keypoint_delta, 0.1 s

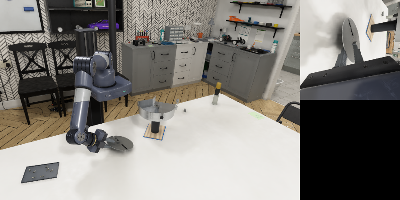R -176 727 858, 59 60 54, 44 -80 41, 22. Base. Camera 776, 2 46 89, 100 -5 0

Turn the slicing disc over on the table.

R498515498501496501497503497 B500500500
